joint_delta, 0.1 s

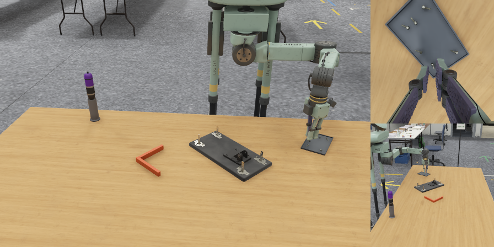R joints -89 92 86 109 -94 -93 44, 615 265 61, 0 -1 -100, 90 43 0, 12. Torso joints 610. Base. Camera 1840 -105 788, -86 -10 -50, -10 99 -1

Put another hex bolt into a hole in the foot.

R498490514502519508480500
